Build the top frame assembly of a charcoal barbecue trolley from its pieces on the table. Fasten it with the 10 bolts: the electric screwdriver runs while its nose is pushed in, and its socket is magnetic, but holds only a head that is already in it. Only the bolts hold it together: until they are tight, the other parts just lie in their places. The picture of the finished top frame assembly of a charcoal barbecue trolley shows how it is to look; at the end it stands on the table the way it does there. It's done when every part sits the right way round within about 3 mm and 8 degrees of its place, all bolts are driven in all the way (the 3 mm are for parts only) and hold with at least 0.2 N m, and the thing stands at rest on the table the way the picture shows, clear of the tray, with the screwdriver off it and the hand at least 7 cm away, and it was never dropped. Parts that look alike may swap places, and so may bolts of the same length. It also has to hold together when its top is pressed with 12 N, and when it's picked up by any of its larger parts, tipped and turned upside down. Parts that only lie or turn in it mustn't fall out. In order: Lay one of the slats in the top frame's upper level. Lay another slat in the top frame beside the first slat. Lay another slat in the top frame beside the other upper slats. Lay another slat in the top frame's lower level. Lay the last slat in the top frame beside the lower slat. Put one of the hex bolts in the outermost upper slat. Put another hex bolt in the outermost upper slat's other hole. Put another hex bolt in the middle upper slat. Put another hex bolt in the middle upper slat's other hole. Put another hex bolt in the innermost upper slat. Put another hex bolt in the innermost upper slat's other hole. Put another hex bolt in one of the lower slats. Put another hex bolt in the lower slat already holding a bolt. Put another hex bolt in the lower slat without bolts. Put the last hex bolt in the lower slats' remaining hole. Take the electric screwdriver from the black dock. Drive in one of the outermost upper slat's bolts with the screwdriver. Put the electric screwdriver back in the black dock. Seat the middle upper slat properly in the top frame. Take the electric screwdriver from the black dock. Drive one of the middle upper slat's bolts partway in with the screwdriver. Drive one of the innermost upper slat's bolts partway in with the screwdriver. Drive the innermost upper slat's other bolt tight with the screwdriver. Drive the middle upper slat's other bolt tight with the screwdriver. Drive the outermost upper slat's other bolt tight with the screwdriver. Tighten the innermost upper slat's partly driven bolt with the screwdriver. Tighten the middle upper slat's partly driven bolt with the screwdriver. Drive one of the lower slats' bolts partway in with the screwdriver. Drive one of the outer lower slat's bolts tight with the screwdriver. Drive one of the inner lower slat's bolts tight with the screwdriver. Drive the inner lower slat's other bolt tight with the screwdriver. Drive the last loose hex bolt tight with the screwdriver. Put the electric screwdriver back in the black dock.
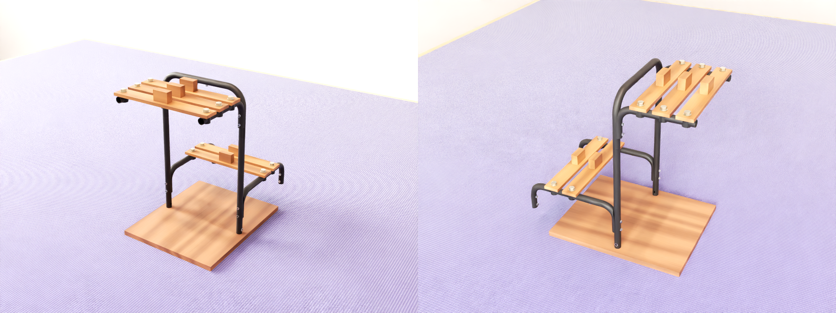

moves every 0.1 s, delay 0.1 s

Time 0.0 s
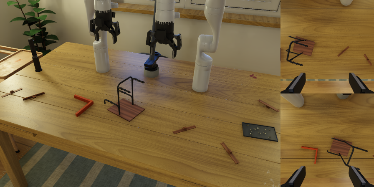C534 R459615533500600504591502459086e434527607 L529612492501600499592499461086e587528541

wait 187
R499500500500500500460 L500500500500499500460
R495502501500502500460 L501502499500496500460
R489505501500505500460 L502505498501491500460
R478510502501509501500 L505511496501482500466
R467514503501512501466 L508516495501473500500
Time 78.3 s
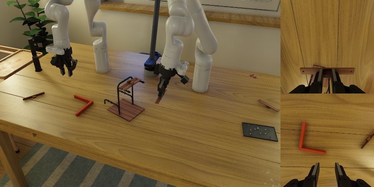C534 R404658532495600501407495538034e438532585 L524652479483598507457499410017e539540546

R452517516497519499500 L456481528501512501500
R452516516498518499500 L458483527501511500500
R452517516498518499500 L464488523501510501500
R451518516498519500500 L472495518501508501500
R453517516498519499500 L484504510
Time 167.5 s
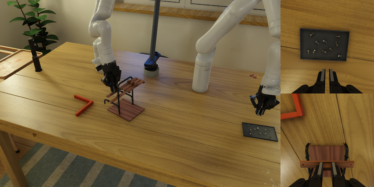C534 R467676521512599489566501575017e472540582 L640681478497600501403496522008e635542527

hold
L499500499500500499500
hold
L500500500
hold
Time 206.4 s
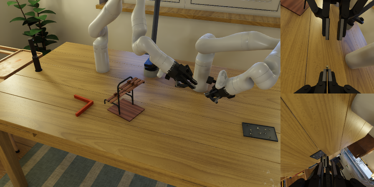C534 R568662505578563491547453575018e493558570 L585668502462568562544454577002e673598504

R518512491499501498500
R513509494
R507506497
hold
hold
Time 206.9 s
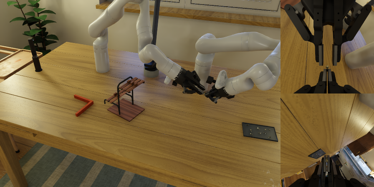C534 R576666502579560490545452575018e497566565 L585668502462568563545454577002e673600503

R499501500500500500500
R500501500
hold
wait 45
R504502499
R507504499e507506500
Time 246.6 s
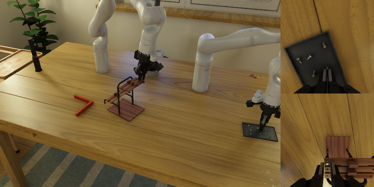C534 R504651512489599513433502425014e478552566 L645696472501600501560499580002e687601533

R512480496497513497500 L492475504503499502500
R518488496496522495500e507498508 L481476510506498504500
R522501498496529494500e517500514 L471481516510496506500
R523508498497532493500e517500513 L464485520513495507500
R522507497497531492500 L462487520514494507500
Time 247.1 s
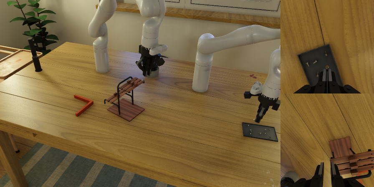C534 R512645510499600509414504449014e481551569 L637685476496600509557495582002e684594531

R521505497498531492504 L461489520514495507500
R524506498500532491500 L461490521514495507500
R523506497501532491500 L460490522515494508500
R523506498503533491500 L458489522516494508500
R525507499504534490500e504498506 L457489523517494508500
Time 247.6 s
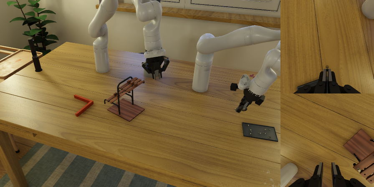C534 R524649508517598503402517506018e483550573 L617678486482593531550482585002e680592521

R526507497506535489500 L455489524517495507500
R526507497507535488500 L454488525518495507500
R525507497509535487500 L457488523517495506500
R526507498511534487500 L463489521515495506500
R526507497513533487500e504503499 L472492516511497505500
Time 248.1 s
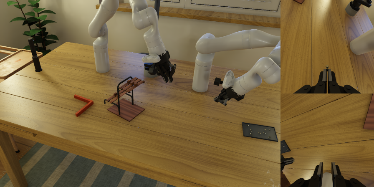C534 R536652506535594498426529561018e485550575 L596672497468579553546464581002e674596508

R526508498514533486500 L482495510508498503500
R526507498516532486500 L492498505
R526507498517531486500
R526507498519530485500 L500500500
R526507499520529484500
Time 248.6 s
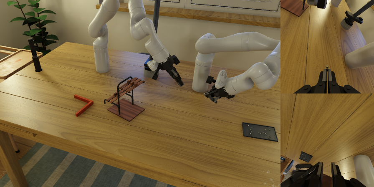C534 R551656504556583493489515598018e486552573 L585668502462568562544454577002e673600503

R525507497522528484500
R526507497523526484500e504512486
R525509497523523485500
R525508497521521485500
R523511497516515489500
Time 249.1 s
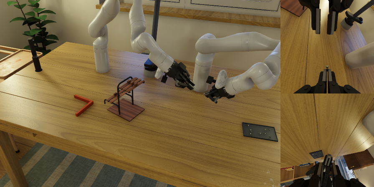C534 R563660503572569492534476591018e488557567 L585668502462568562544454577002e673600504

R522513499510508493500
R519510499504503496500
R514508499501501499500
R508504499
R503502500500500500500
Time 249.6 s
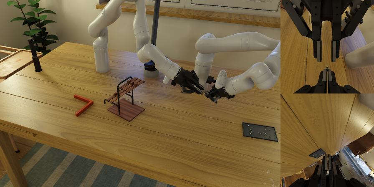C534 R575666501579560491545452575018e491564562 L585668502462568562544454577002e673600504

R500500499
hold
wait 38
R501501500
R505503500
R508505500
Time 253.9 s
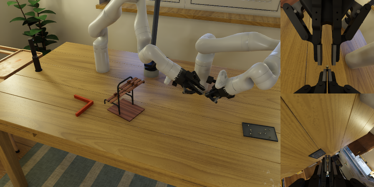C534 R576667501579560490545452575018e492564562 L585668502462568562544454577002e673600504

R508504500e508506501
R504503499
hold
hold
hold
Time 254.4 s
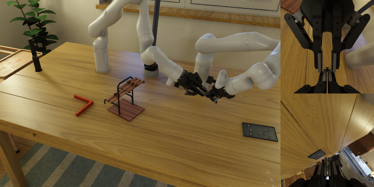C534 R578668501579560491545452575018e494566562 L585668502462568562544454577002e673600504

hold
hold
hold
hold
R501500500
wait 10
R500500501500500500482
hold
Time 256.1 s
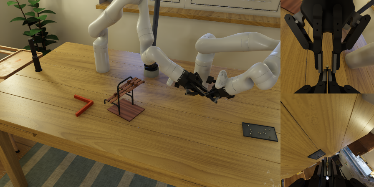C534 R579668501579560491545452575018e495566562 L585668502462568562544454577002e673600504

hold
hold
R501500500
hold
hold
L499500500
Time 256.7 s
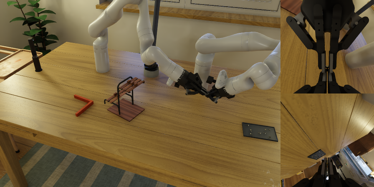C534 R579669501579560490546452575006e495566562 L585668502462568562544454577002e673600504

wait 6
L500500500500500500514
L500500500500500500504
hold
hold
hold
hold
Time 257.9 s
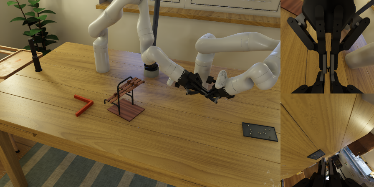C534 R579668501579560491545452575006e495566562 L585668502462568562544454577010e673600503

hold
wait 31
R498498500 L501500499
R493495501 L506501497
R485491500497498502500 L513503494501498498500
R476490499491492506500 L521504490501493494500e502491508
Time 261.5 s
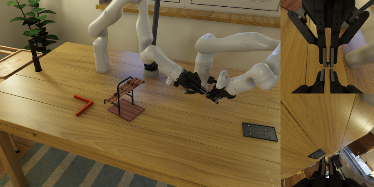C534 R578668501579560490545452575006e494565562 L586668502462568562544454577010e673600504

R469489497484486510500 L525505486502488488500
R466490495479480513500 L525506485503481480500
R466491495477476516500 L522507485504476476503
R464492494476473517500 L522507484503473474503
R464491494477471517500e497492508 L522507483502471474497
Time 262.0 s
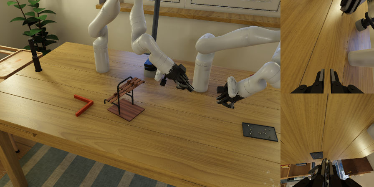C534 R560661499568573491522491597006e489558566 L598672494466576555501442581013e672589509

R463492493479470517500 L521507484501470476500
R465492494480469516500 L521507485501470478500
R465492494482469515500 L522506485500470479500e481468510
R465492494484469514500 L521506484499470480500
R467491494486468513500 L520506485499470482500
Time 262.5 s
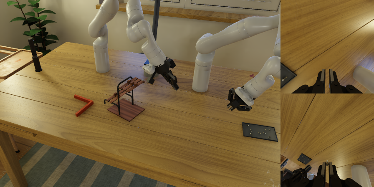C534 R542656497549587494465526590006e486554569 L608676484474588540436453561008e663571513

R468492495488468513500e498502496 L520506486499470483500
R468493495489468513500 L520505486498470484500
R467493495491468512500 L519505486497470485500e480477506
R467493495492468512500 L520505486496470486500e475476504
R469493496494468511500 L519505486496470488500
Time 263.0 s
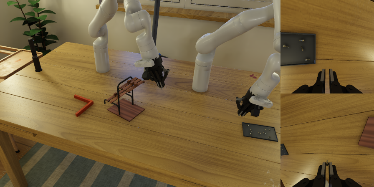C534 R525652494531595498416528547006e483554567 L619681475483595526403479514008e654560516

R471494496495468510500 L519504487496471489500
R470494496497468510500e490504487 L518505487495471490500e481486502
R470494495498468510500e482503484 L517505487494471490500
R470493495499469509500e478503482 L517505488494471491500
R470493495501468508500e477505481 L517505488494471492500
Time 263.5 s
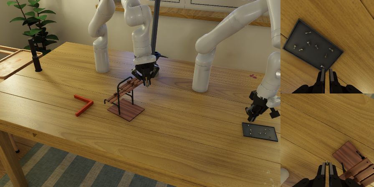C534 R510649493514599503401514495006e477555561 L629684467491599512406495465008e643551517

R469493496502468508500e477506481 L516506489494473493500
R469493495503468509500e479509480 L513511491495479495500
R469492494504468508500e482511480 L509516493496485497500
R473498496505473507500 L505518497498491499500
R479507498504481505500 L502515499499497499500
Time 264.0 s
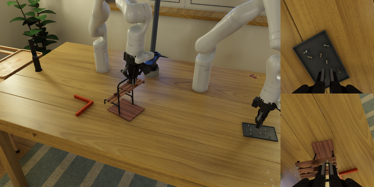C534 R492644491493599510424501435006e465558551 L638690461498600500431499427008e638550514

R489513501503489503500 L500510500
R494513502501496501500
R498510502500499500500
hold
hold
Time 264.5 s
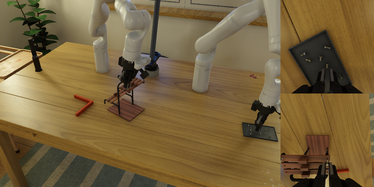C534 R487650491488599512434501425006e464560549 L638693461499600500432499427008e638552511

hold
hold
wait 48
R501501499500500501500 L500502500
R502502499500500502500 L500505500
L499507501
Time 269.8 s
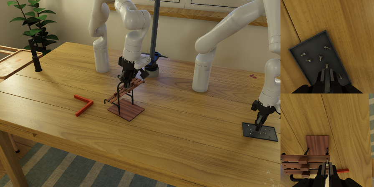C534 R487649491488599512434501425006e465560549 L638693461499600499432499427008e638552511

R500500499 L499506500
L500505500
L501505500
hold
L500501500
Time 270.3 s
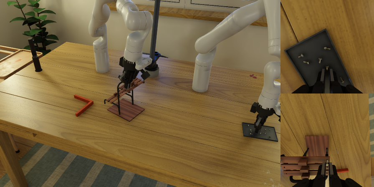C534 R487650491486598512434500425006e466561549 L638696462499600500432499427008e639553509

hold
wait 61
R500500501 L500501500500501500500
R500500501499500500500 L501501500
L501501500500501500500
hold
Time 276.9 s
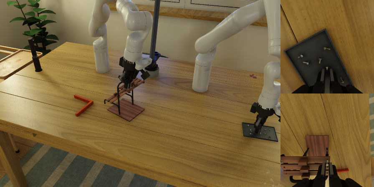C534 R487650491486598512434500425006e465561549 L638696461499600500431499427008e639554509

hold
hold
hold
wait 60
R500502500 L501501500500501500500
R500504500
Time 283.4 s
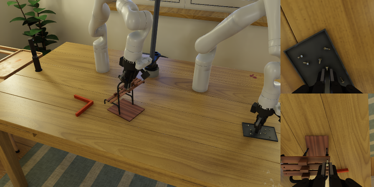C534 R487650491486598511434499425006e465560549 L638696461499600500431499428008e639554509

hold
hold
hold
hold
hold
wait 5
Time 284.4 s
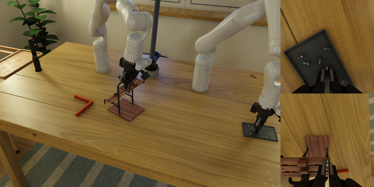C534 R487651491486598511434499425006e466560549 L638696461499600500430499429008e640554509

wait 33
L501501500500500500495
R500501500
R500502500500500498500
R500502500 L500498500
hold
L500501500
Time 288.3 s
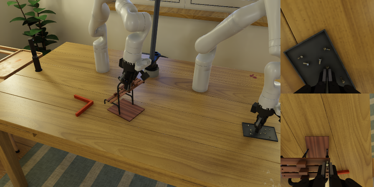C534 R487651491488599511434501425006e465560549 L638696462499600500430499429002e640554509

L500503500
hold
hold
hold
hold
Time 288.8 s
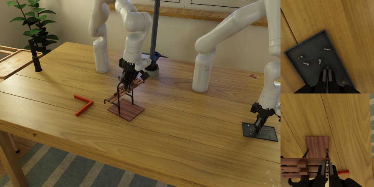C534 R487651491488599511434501425006e465560549 L638696461499600500430499429002e640554509

hold
hold
hold
hold
hold
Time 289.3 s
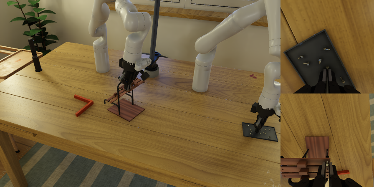C534 R487651491488599511434501425006e465560549 L638696461499600500430499429002e640554509

hold
hold
hold
hold
hold
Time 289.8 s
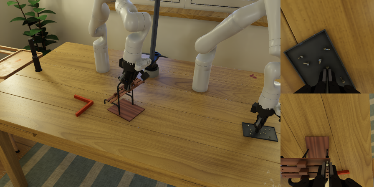C534 R487651491488599511434501425006e465560549 L638696461499600500430499429002e640554509

hold
hold
hold
hold
hold
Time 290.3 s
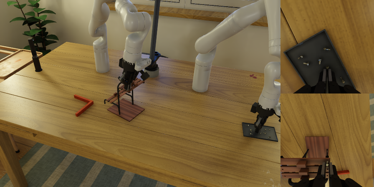C534 R487651491488599511434501425006e465560549 L638696461499600500430499429002e640554509

hold
hold
hold
hold
hold
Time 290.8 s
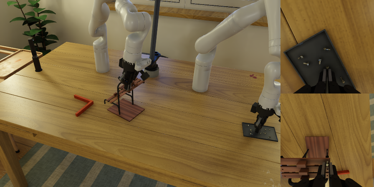C534 R487651491488599511434501425006e465560549 L638696461499600500430499429002e640554509

hold
hold
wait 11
R500501500
R500502500
hold
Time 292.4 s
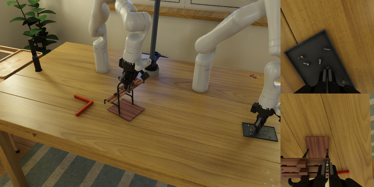C534 R487651491488599511434501425006e465560549 L638696461499600500430499429002e640554509

hold
hold
hold
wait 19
R500500501500500500515
R500500501500500500508
